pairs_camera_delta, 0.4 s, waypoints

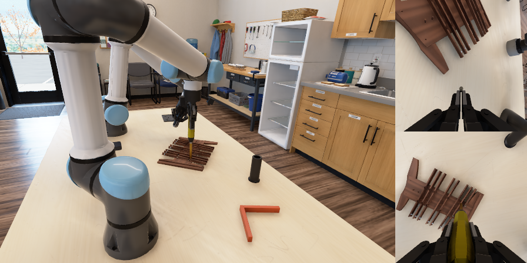R -27 -39 978, -3 93 36, 17 36 -92, 29. L -126 -49 1304, -36 91 -18, -70 -39 -60, 2. Camera 521, 3 -93 -37

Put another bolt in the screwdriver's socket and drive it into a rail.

R: position x=+0 y=+4 z=+1 rotation rx=+0.6 ry=+0.2 rz=-0.3 grip=-10 | L: position x=+33 y=+45 z=-100 rotation rx=-17.4 ry=+18.2 rz=-8.0 grip=-2
